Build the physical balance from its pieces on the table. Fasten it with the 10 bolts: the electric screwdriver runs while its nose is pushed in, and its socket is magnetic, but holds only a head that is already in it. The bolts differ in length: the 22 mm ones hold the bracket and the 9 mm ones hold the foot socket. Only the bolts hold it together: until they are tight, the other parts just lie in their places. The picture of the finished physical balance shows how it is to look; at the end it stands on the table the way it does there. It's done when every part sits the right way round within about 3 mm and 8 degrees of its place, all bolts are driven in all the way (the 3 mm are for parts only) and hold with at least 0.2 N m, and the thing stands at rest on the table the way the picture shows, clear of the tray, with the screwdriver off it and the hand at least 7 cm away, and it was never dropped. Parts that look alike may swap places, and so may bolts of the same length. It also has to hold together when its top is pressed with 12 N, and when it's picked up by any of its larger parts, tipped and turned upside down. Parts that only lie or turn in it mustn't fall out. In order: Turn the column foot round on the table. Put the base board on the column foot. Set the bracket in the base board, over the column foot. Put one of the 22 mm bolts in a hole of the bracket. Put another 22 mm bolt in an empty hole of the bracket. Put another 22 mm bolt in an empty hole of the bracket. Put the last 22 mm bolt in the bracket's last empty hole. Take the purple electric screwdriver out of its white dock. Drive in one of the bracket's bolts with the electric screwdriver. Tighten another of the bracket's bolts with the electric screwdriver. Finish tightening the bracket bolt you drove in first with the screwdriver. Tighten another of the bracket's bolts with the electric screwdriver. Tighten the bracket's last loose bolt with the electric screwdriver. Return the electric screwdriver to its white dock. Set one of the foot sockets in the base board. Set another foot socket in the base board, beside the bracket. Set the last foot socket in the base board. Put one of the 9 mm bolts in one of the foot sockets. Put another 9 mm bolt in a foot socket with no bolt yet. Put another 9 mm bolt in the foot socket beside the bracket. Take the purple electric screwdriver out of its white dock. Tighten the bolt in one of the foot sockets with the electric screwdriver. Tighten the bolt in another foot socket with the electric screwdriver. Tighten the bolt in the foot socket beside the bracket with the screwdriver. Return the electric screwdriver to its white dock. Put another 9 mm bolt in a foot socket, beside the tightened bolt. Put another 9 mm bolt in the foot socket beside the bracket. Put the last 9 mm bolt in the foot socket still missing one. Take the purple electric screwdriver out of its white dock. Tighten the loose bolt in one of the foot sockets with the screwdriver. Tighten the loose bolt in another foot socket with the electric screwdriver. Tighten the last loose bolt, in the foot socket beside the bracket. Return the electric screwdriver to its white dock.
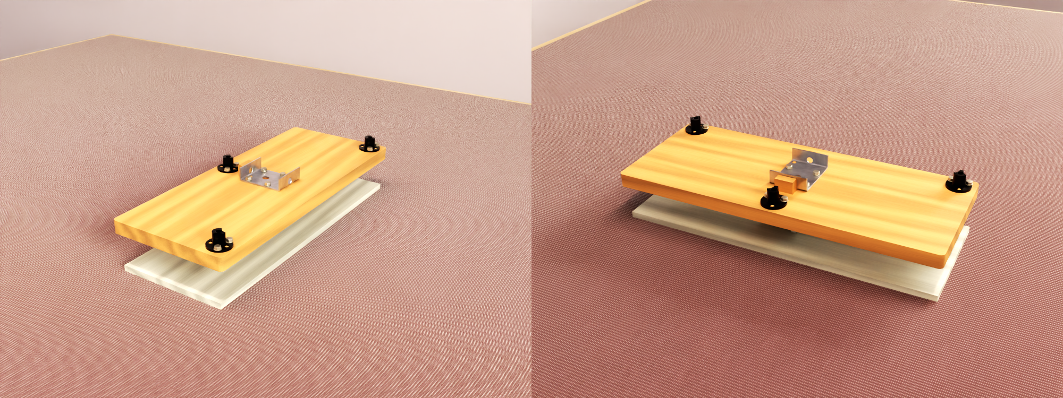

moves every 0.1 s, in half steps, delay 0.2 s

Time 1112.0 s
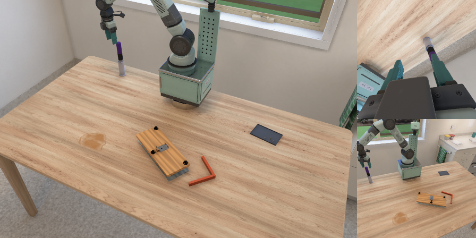C542 R402718668505600504437500578062e462616640

R495486393505462494500
R499486394507462495500
R502486394507462495500
R508490391508462494500
R512492395508462494500
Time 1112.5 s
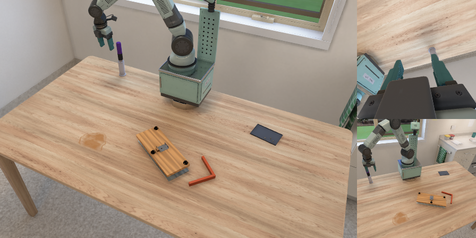C542 R401713640507599512415499553062e465613629

R519492393508460497500
R522494396507460498500
R524496400507462498500
R529496400510460498500
R534496404510460498500
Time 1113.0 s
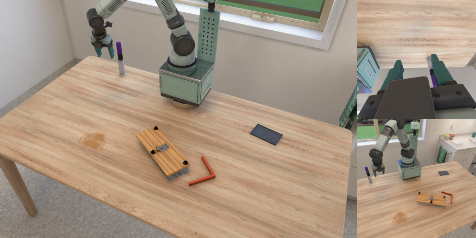C542 R405712613504597522402500520062e469611619

R539498401508458500500
R542498403508460500500
R547498404510460501500e513500474
R551500408509458502500
R555502410509458502500
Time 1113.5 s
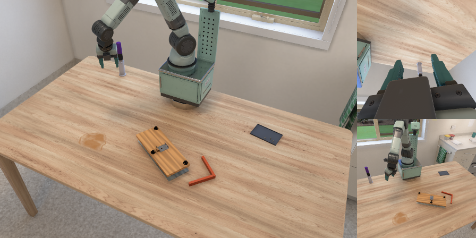C542 R415711587495595531401500484062e473611610

R557502411509458502500
R561502412509458505503
R563504419509460505500
R569504419509458505495
R570504423506458505500
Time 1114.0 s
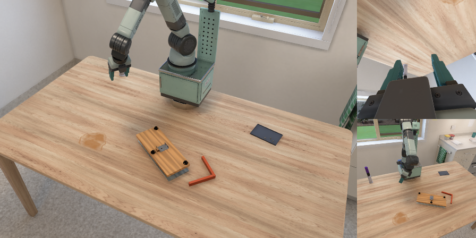C542 R430711564479592534415500448065e477611603

R574506424506460505490
R579508426506460505500
R579510434506460508500
R582510437506458508500
R586510438505458507495
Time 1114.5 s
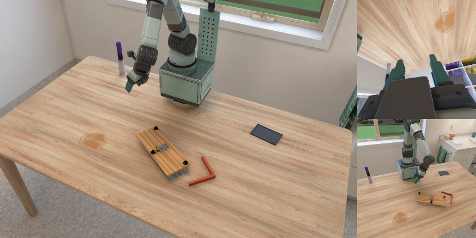C542 R449712544463588529439500420055e483613594

R588510439503460508500
R591512442503460508497e524514462
R594512445503460508500
R593514452500462508500
R598516454500462508500
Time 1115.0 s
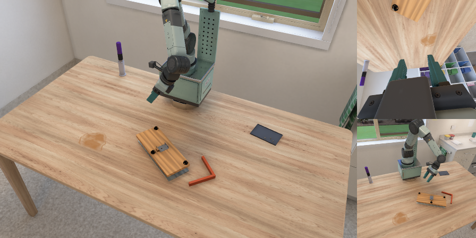C542 R472715529447584516472500404047e490616584

R601516457500460508495
R599516463500462508500
R605518468498462509497
R602520474498464509500
R602520477499464507500e542524468
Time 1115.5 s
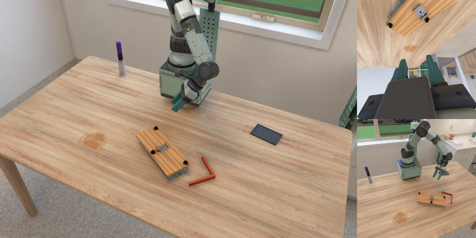C542 R498719518439579496507500400039e499620574

R602520480499464507500
R606522485498464509495
R604522490496466507500
R607524492496466507500
R603524497496466507500
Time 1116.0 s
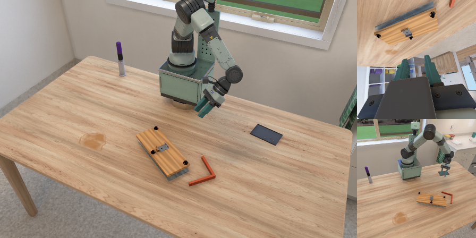C542 R526725513438574474539500408034e512626566

R603526500496466504495
R602526504496468504500e556532486
R602526510495468506497
R601528514495470506500
R600532515494470503500
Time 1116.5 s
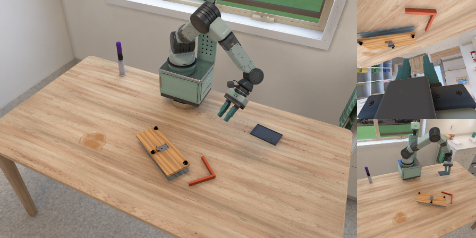C542 R553731513445569454565500424026e528634562

R600534518494470503500
R600534524494470503500
R599538528494470503500e564544504
R598540530494470503503
R595542532494472503500
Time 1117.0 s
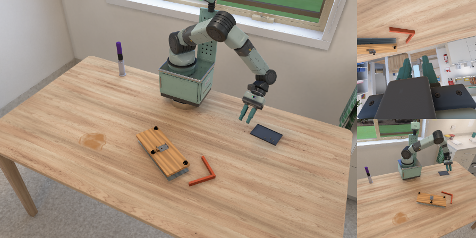C542 R579740518457564437583500444026e545644562

R592546535494472503500
R587550539493474502497
R587556541493474502500
R581558542494476500500e558560520
R574564541496478502500
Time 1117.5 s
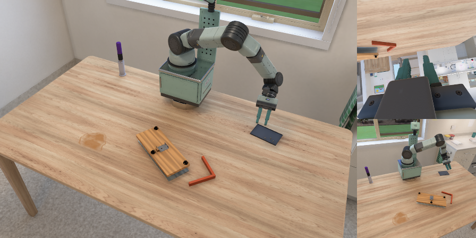C542 R603752528472560425594500466025e562656566

R567574539496480502500
R557582533497482500500
R542584525497486500500
R528578517497490500500
R515566511e516558506
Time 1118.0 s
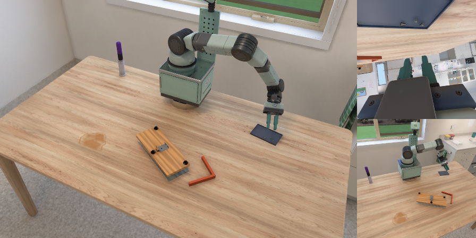C542 R621771537486557419599500483024e577674572

R506544503
R500522500
R500504500
hold
hold
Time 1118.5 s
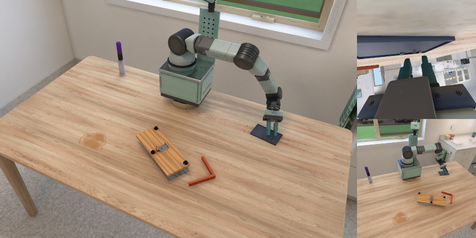C542 R624783539488556418599500486024e581687575

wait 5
R500504500500500500493
R500512500
R500518500
R500518500500500500494
R500512500
R500506500
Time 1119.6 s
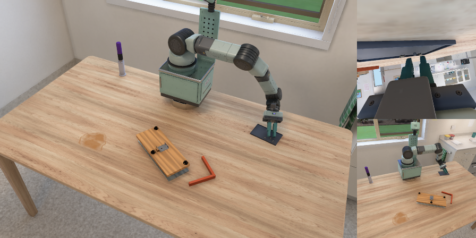C542 R624785539488556418599500486017e581688575

hold
hold
R500500500500500500496
hold
R500500500500500500497
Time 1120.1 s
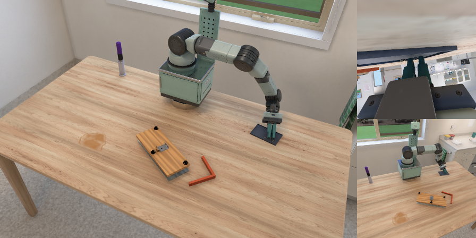C542 R624787539488556418599500486011e582690575

hold
hold
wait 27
R500496500
R500482500
R499466499501500499500
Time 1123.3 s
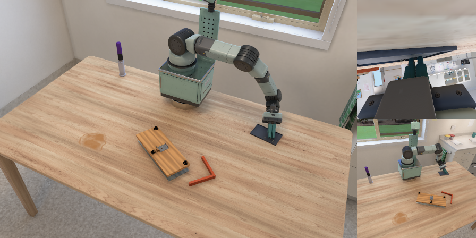C542 R624787539488556418599500486006e582690575

R486444495504506498500
R468432487510512498500
R448428477517520496500e447424457
R432438471524528495500
R420446463525534493500
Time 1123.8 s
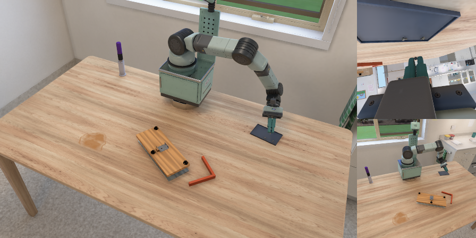C542 R619774537485560421598499481006e578679573

R412456460528536490500
R408466459528536487500
R409470457526536486500e403458449
R408476459525538485500
R406480458526538483500
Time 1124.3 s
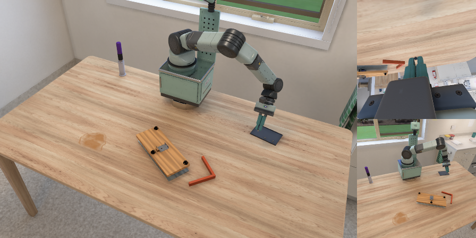C542 R598762528471578444588499452006e558662559

R408484459525538482500
R410488462522536479500
R410490462520536478500
R408490459519536476500e384492478
R412494460517536475500
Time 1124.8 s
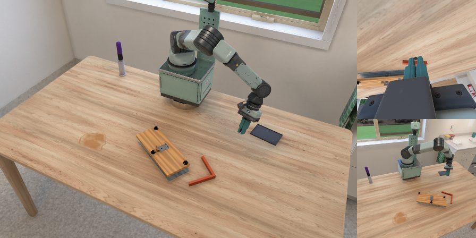C542 R574757517471592473567499426006e532654549

R409498460517536475500
R409502460514536475500
R409504460511536473500
R408506459510536471500
R412508460509534473500
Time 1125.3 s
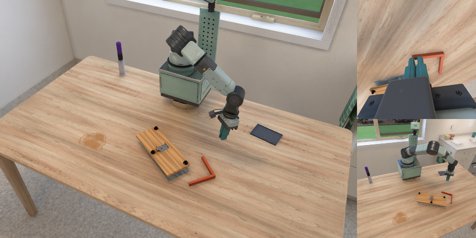C542 R550757506488599494539499408006e503653546

R412510460506534473500
R409514460504536471500e393536519
R410516462503536470500
R409522460500536470500
R419526461499532472500
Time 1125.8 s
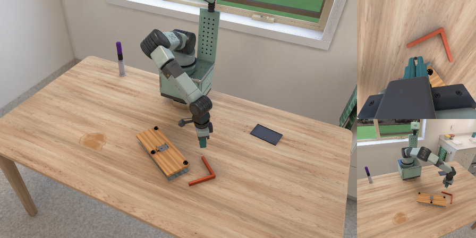C542 R527759496513599500508499400006e476658548

R425534467497528476500
R444542478498522482500
R470542489497514489500
R487536496
R496526499
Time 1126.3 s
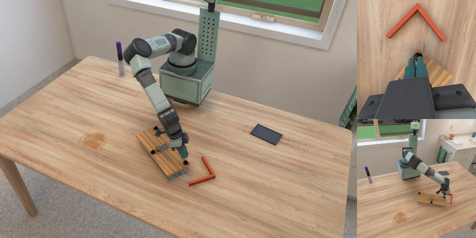C542 R509768488533594494482500402006e455672554

R500512500
R500504500
hold
hold
hold
hold
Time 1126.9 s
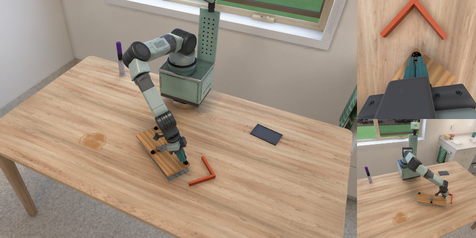C542 R508772487534594492481499402006e454676554

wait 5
R501502499
R501504499
R500504500
R500504500
R500506500
R500506500
R500506500
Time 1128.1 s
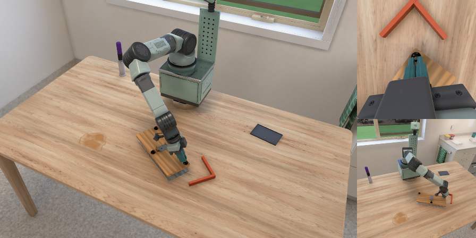C542 R508773487534594492481499402006e454676553

R500504500
hold
hold
hold
hold
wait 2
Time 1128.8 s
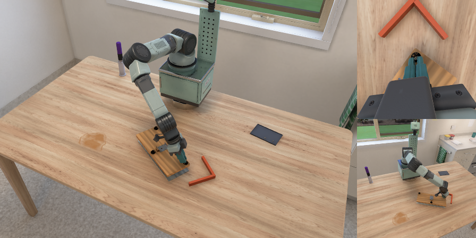C542 R508774487534594492481499402006e454677553

R500500500500500500518
hold
hold
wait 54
R500496500
R501480501
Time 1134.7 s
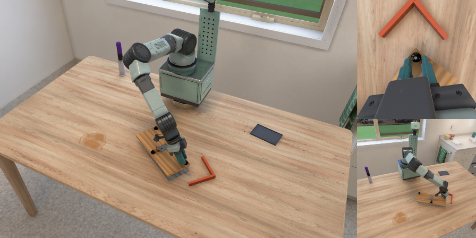C542 R508774487534594492481499402024e454677553

R507464504501498501500
R529452513503494508500e521458498
R555446520502488515500
R576454529504482522500
R584468533504480525500
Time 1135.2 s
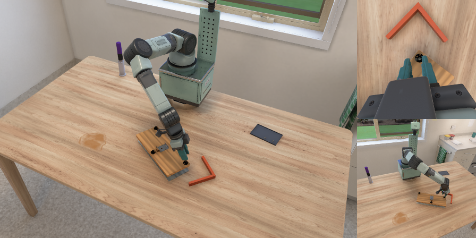C542 R512766489531595494484499401024e456672553

R592474535501480528500
R589480536501480528500
R592484535501478528500e601472478
R592488535498478528500
R592492535497480527500
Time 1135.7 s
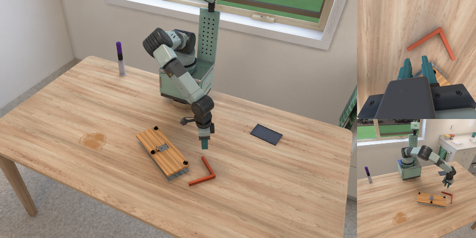C542 R534759498508600499502499400024e478657548

R594496537497480527500
R594498537496478529500
R591498537496478529500
R592500538494478527500
R591504537493480526500e609524508
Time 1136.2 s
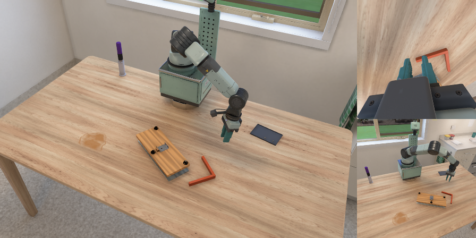C542 R558757508483598495522499402024e507653545

R595506538491480527500
R594508537490480526500
R594510537488478525500
R589514536488478525500
R592518538488478525500
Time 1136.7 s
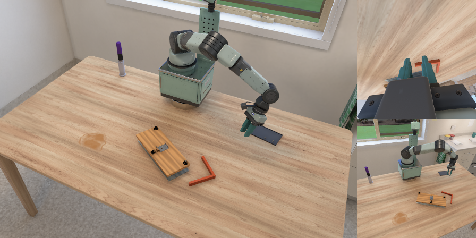C542 R582758518462591483539499408024e537659548

R588520534486480525500
R591526537486480525500
R586532533485480522500
R586542533484480521500
R579550529485480519500
